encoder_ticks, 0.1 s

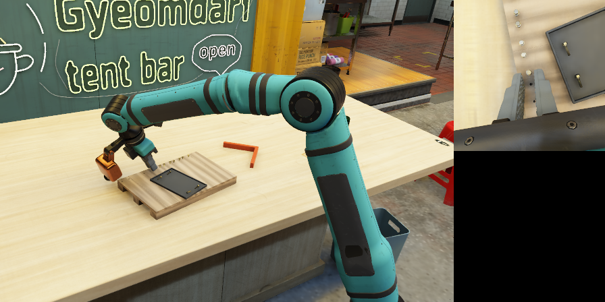R joints -27 21 92 -25 78 -62, 769 253 49, 5 -44 -90, -99 -12 0, 14. Base. Camera -257 784 725, 68 -56 -47, -60 -80 7
1744,2283,3090,1762,2939,1337,14,0,0,2048

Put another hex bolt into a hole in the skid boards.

1751,2274,3077,1788,2958,1359,14,0,0,2048
